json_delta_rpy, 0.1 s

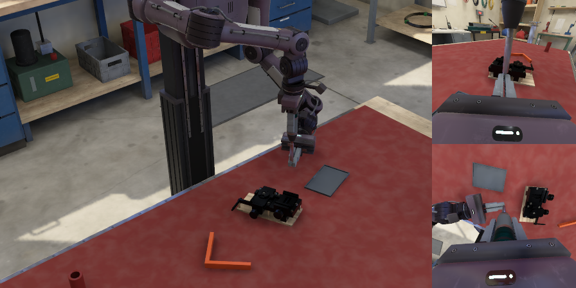R 440 46 243, 1 0 -100, 57 -82 0, 34. L 435 54 91, 57 -81 -15, -82 -58 0, 3. Base. Camera 1619 -1061 1263, -68 47 -56, 59 80 -5

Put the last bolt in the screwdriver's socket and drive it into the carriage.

{"right": {"position": {"x": 0.3, "y": 0.2, "z": 1.2}, "grip": 0.00}, "left": {"grip": 0.00}}
